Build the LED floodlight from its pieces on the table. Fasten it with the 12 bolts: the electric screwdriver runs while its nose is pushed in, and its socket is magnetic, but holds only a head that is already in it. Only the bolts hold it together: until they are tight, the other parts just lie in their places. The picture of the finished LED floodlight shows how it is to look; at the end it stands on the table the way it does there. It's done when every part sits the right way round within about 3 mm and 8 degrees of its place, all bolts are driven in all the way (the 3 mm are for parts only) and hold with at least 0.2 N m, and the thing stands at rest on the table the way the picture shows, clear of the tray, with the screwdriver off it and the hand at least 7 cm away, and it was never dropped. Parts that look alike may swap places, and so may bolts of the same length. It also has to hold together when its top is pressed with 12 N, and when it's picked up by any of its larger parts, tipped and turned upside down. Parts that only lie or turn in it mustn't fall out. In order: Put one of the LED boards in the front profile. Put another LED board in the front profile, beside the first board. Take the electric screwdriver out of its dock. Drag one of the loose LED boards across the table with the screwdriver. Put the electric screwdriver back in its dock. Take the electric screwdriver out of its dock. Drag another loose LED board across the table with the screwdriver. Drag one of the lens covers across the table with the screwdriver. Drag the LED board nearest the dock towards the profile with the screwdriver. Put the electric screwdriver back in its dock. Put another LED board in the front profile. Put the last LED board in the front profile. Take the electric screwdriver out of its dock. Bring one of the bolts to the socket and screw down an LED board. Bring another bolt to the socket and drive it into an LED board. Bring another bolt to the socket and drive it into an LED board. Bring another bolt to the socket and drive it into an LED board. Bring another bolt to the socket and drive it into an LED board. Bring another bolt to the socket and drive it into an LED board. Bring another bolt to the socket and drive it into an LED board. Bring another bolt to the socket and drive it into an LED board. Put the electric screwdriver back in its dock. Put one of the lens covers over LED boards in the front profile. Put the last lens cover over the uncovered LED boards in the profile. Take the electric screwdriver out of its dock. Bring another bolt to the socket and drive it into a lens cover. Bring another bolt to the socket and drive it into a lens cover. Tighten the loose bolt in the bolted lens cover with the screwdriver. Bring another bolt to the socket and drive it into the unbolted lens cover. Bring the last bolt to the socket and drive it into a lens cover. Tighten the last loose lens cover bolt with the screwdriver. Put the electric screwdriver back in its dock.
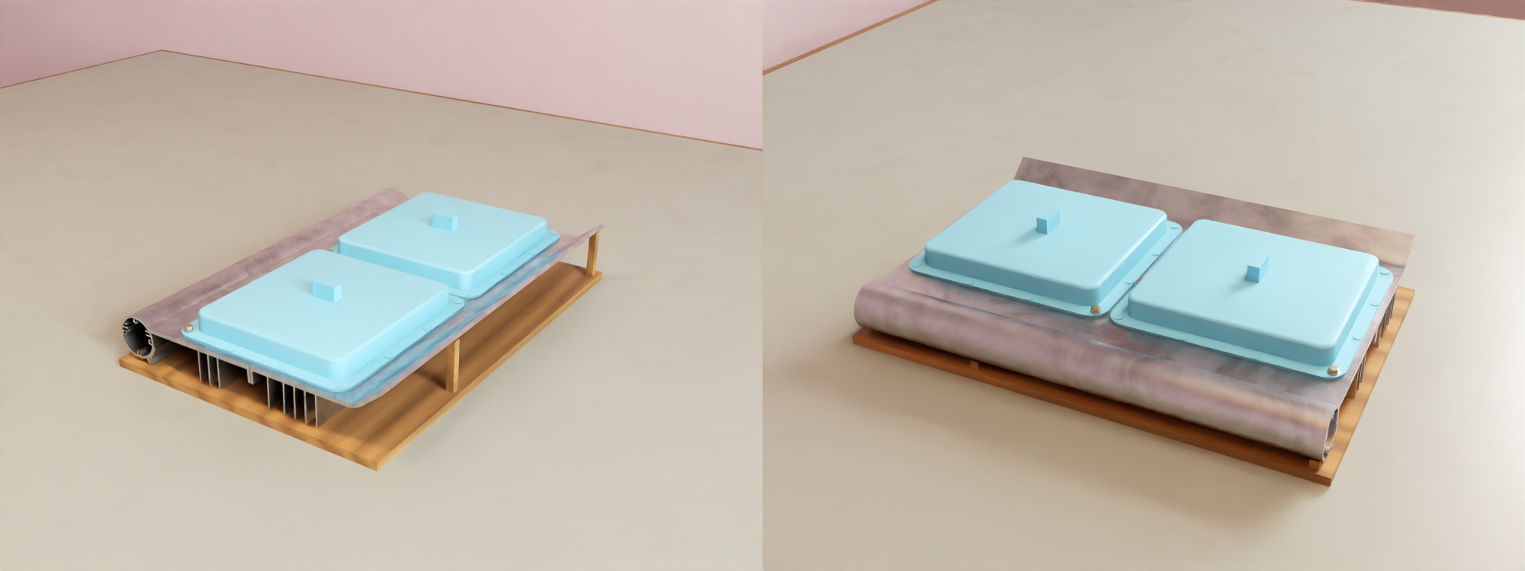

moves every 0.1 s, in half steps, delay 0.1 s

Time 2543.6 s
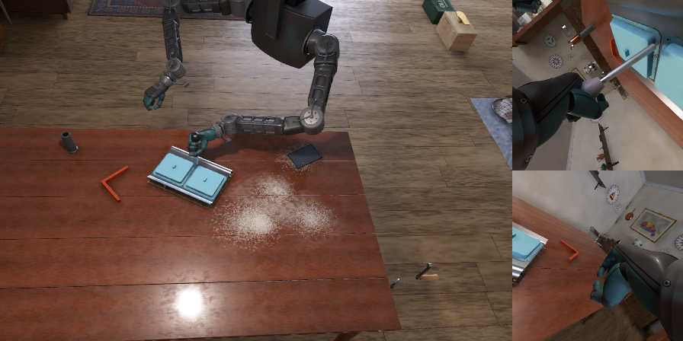C553 R408818563472591468442457430003t517534606i518560608m507544574r490540566e424756681 L461808492474504404596495474000t536438603i519465572m505467571r491470565e584778521

hold
hold
hold
hold
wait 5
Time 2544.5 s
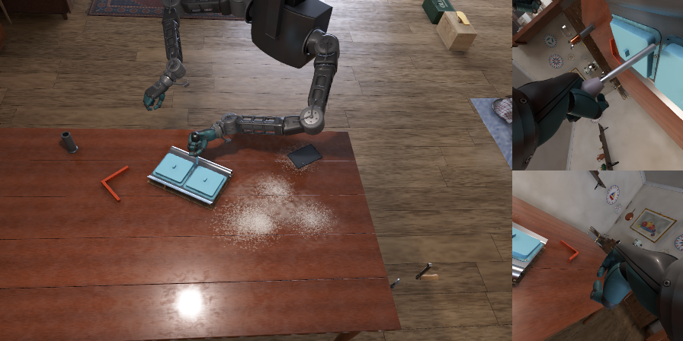C553 R408818563472591468442457430003t517534606i518560608m507544574r490540566e424756681 L461808492474504404596495474000t536438603i519465572m505466571r491470565e584778521

hold
hold
hold
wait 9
Li502490486
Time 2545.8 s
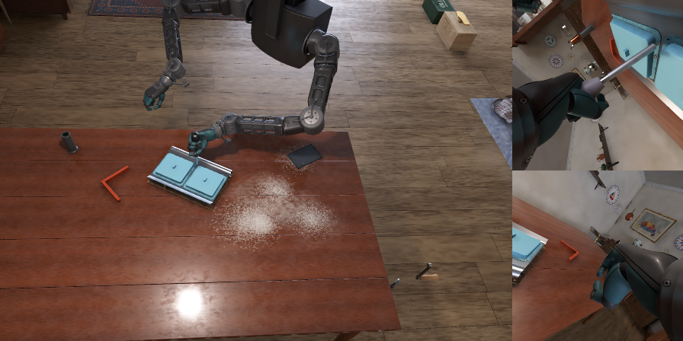C553 R408818563472591468442457430003t517534606i518560608m507544574r490540566e424756681 L461808492474504404596495474000t536438603i519465572m505466571r491470565e584778521

hold
hold
hold
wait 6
L504502498
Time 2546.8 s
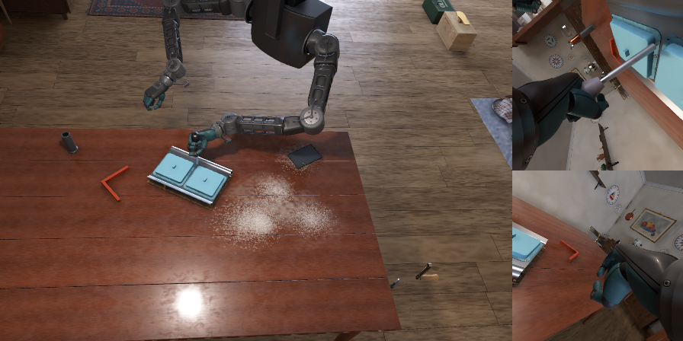C553 R408818563472591468442457430003t517534606i518560608m507544574r490540566e424756681 L461808492474504404596495474000t536438603i520465572m505466571r491470565e584778521

L505506497503500501500
L507508496
L505506497
L501504497
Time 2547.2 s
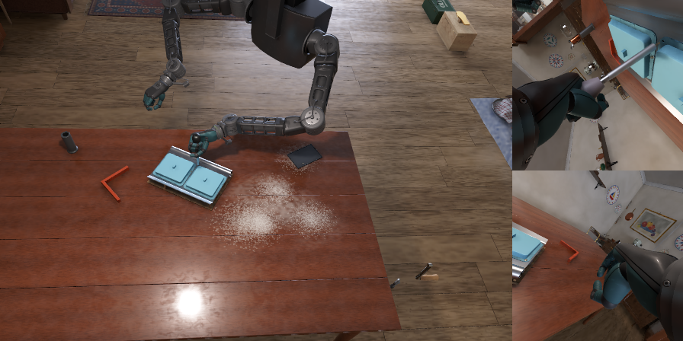C553 R408818563472591468442457430003t517534606i518560608m507544574r490540566e424756681 L462810491474505404596496474000t536438603i520465572m505466571r491470565e585779521

hold
Lm501489489
L500500500502500499500
L500502500
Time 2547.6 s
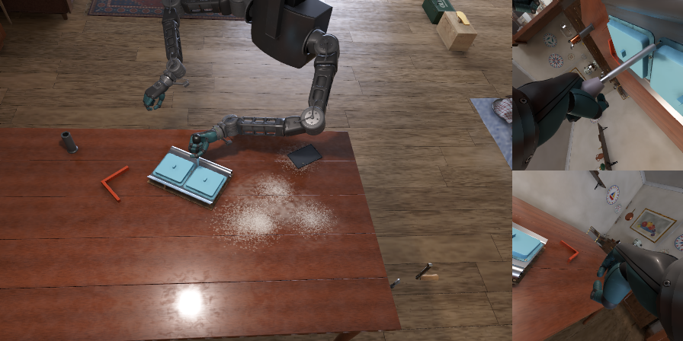C553 R408818563472591468442457430003t517534606i518560608m507544574r490540566e424756681 L462810491474505404596496474000t536438603i520465572m506467570r491470565e585779521

L502502499
L502502499m500489490
L500502500
L499502498
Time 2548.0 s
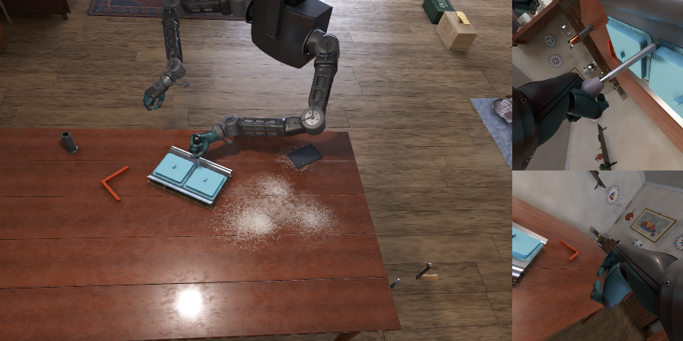C553 R408818563472591468442457430003t517534606i518560608m507544574r490540566e424756681 L463811491474505404596495474000t536438603i520465572m506466571r491470565e585779521

Lm499489490r500490488
L500502500
L500498500
hold
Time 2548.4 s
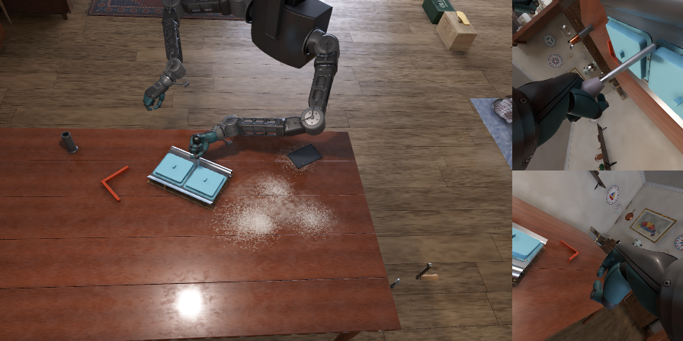C553 R408818563472590468442457430003t517534606i518560608m507544574r490540566e424756681 L463811491474506404596495474000t536438603i520465572m505466571r491470565e585779521

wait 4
Lr499490488
Li501490486
Lm500489489
hold
hold
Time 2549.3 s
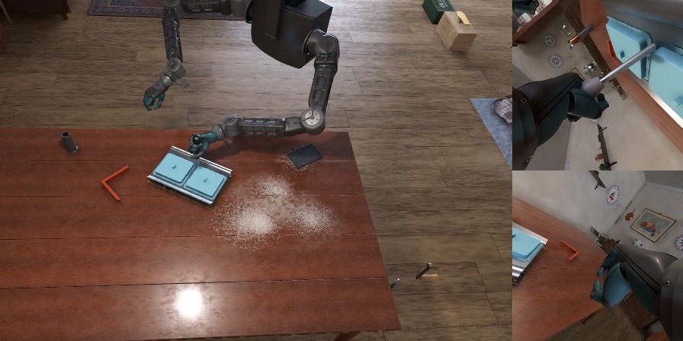C553 R408818563472591468442457430003t517534606i518560608m507544574r490540566e424756681 L463811491474505404596495474000t536438603i519465572m505466571r491470565e585779521

hold
hold
hold
hold
Lr499490487
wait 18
Li502491486
hold
hold
hold
Lm500489490
hold
hold
hold
hold
hold
hold
hold
hold
hold
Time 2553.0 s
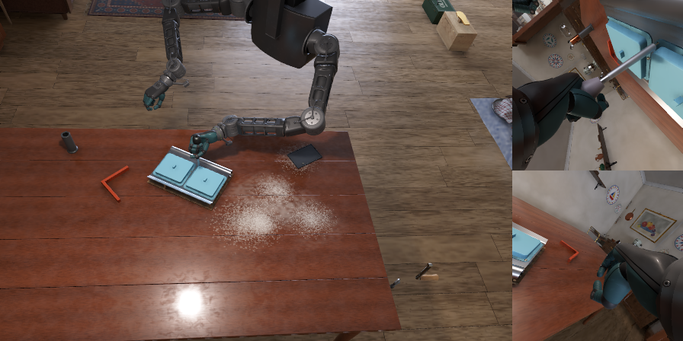C553 R408818563472591468442457430003t517534606i518560608m507544574r490540566e424756681 L463811491474505404596495474000t536438603i519465572m505466571r491470565e585779521

hold
hold
hold
hold
Li501491486
hold
hold
hold
hold
hold
hold
hold
hold
hold
hold
Lm499489489
hold
hold
hold
hold
hold
hold
hold
Lm500489489
hold
hold
hold
hold
Lm500489490
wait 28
Lm501489489
hold
hold
hold
Li502491486m500489489
hold
hold
hold
Lm499489490
hold
hold
hold
hold
hold
hold
hold
hold
hold
Li501491486
hold
hold
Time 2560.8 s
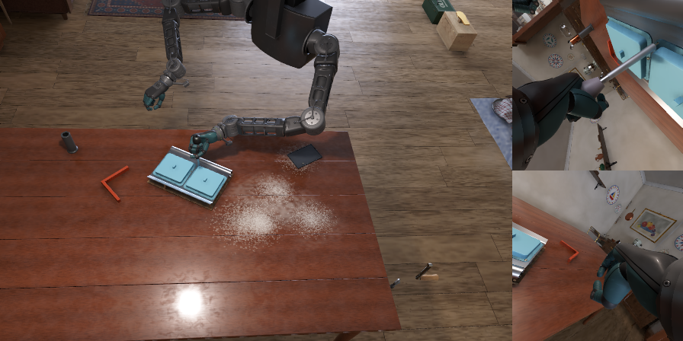C553 R408818563472591468442457430003t517534606i518560608m507544574r490540566e424756681 L463811491474505404596495474000t536438603i520465572m505467570r491470565e585779521

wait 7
Lm500489489
hold
hold
hold
hold
hold
L498500501
hold
L498498501
L498498501
L496498502
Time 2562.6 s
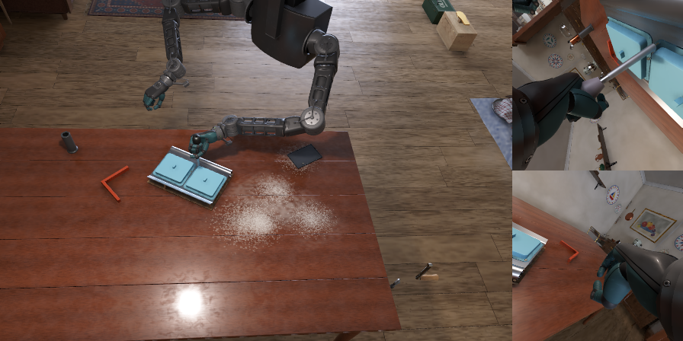C553 R408818563472591468442457430003t517534606i518560608m507544574r490540566e424756681 L462811491474505404596495474000t536438603i520465572m505467570r491470565e585779521

hold
L498500501
hold
L498500501
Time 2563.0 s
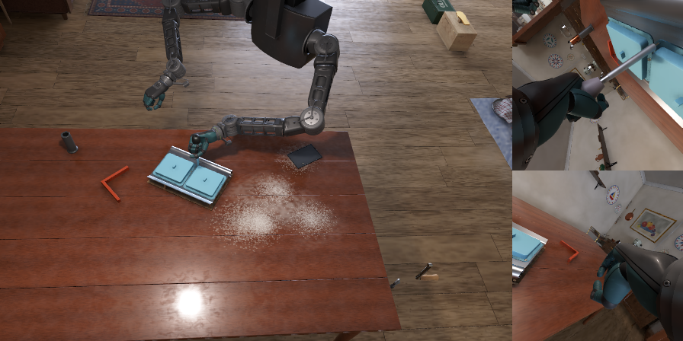C553 R408818563472591468442457430003t517534606i518560608m507544574r490540566e424756681 L462811491474505404596495474000t536438603i520465572m505467570r491470565e584780522

hold
Lm500489490
L500500500
hold
L500502500
hold
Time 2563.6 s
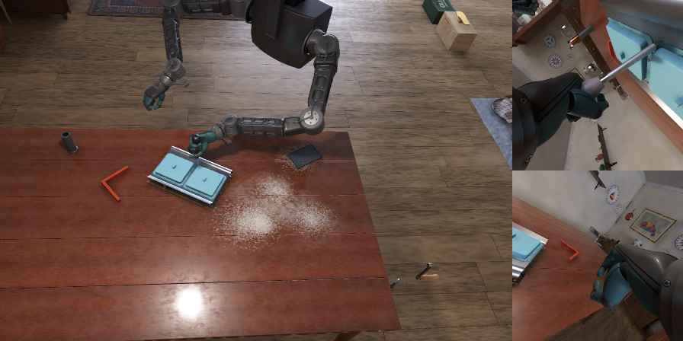C553 R408818563472591468442457430003t517534606i518560608m507544574r490540566e424756681 L462811492474505404596495474000t536438603i520465572m506466571r491470565e584780522

L497502499
hold
L500502500
L500502500
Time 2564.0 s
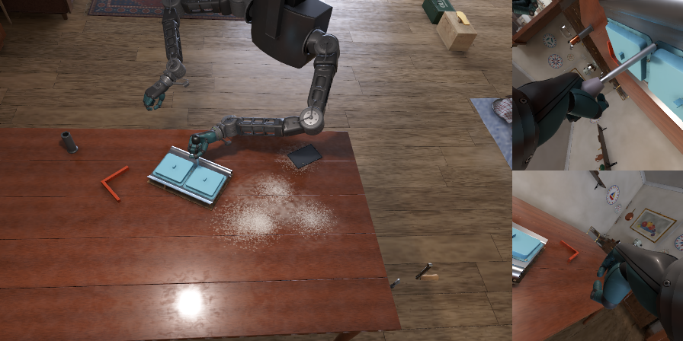C553 R408818563472590468442457430003t517534606i518560608m507544574r490540566e424756681 L462812491474505404596495474000t536438603i519465572m506466571r491470565e584780522

L500498500
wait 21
Lm500489489
Li502490486
hold
hold
hold
hold
hold
hold
Li501490486
hold
hold
hold
hold
hold
hold
hold
hold
hold
Lm499489490
hold
hold
hold
hold
hold
Lm500489490
hold
hold
hold
Li502490486
hold
hold
hold
hold
Lm500489489
hold
hold
hold
hold
hold
hold
Lr500490488
hold
hold
hold
hold
hold
Lr499490488
Lm500489490
hold
hold
hold
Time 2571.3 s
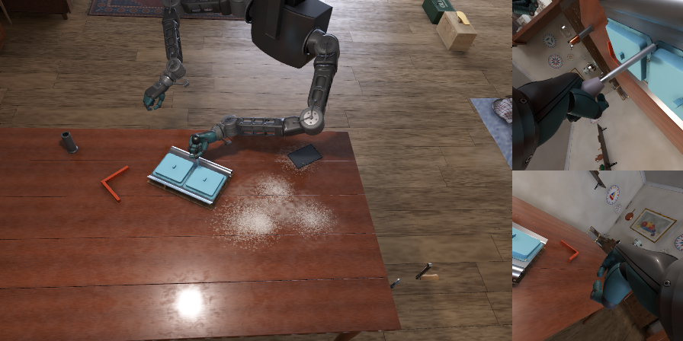C553 R408818563472591468442457430003t517534606i518560608m507544574r490540566e424756681 L462812492474505404596495474000t536438603i519465572m506466571r491470565e584780522

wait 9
Li501490486
hold
Lm500489489
Lr499490487
hold
L498500501
L498502501
hold
L498502501
L496502502
L496502502
L496502502
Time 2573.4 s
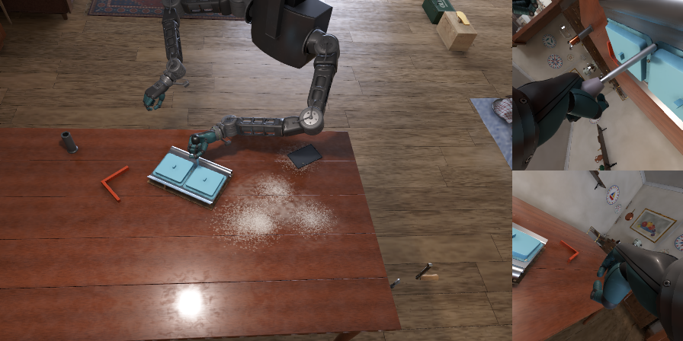C553 R408818562472590468442457430003t517534606i518560608m507544574r490540566e424756681 L461812491474506404596495474000t536438603i519465571m506467571r491470565e583780522

L496502502
L498502501
L499502498i502490487
L503502496
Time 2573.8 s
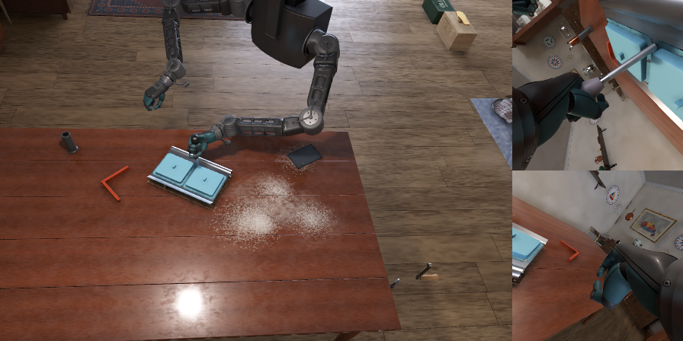C553 R408818562472590468442457430003t517534606i518560608m507544574r490540566e424756681 L461812491474506404596494473000t536438603i519465571m506467570r491469565e583780522

L505500497
L506502499
L505502502
L505502504
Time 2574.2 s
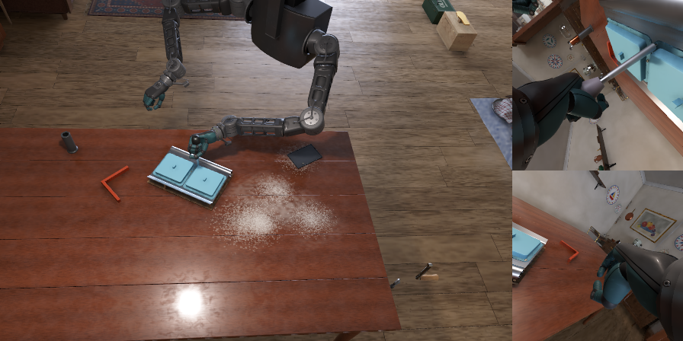C553 R408818563472591468442457430003t517534606i518560608m507544574r490540566e424756681 L462812491474506404596495474000t536438603i520465572m506466571r491470565e584780522

L502502508
L498502508
L495502507
L494502506
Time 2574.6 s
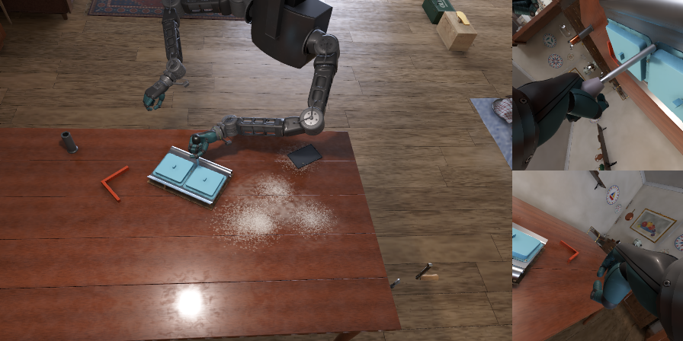C553 R408818562472590468442457430003t517534606i518560608m507544574r490540566e424756681 L462812492474505404596495474000t536438603i520465572m506466571r491470565e584780522

L492502502
L493502499
L496500497m500489490
L502500495
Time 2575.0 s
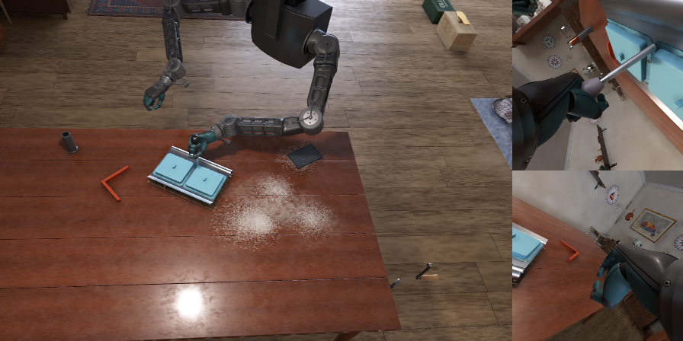C553 R408818562472590468442457430003t517534606i518560608m507544574r490540566e424756681 L461812491474506404596494474000t536438603i520465572m506466571r491469565e583780522

L504500495
L506502499i501490486
L507502501
L506502503
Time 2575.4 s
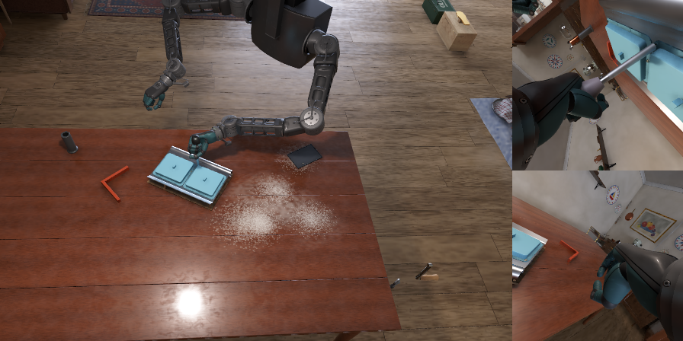C553 R408818563472590468442457430003t517534606i518560608m507544574r490540566e424756681 L462812491474506404596495474000t536438603i519465572m506466571r491470565e584780522

L504500507t499497499
L499502507
L496502509
L492502507
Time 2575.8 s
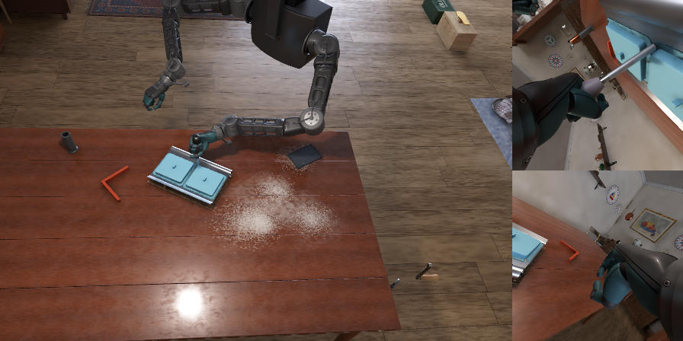C553 R408818562472590468442457430003t517534606i518560608m507544574r490540566e424756681 L462812492474505403597496474000t536438604i519465572m506466571r491470565e584781522

L491502505
L496502502
L502502499
hold
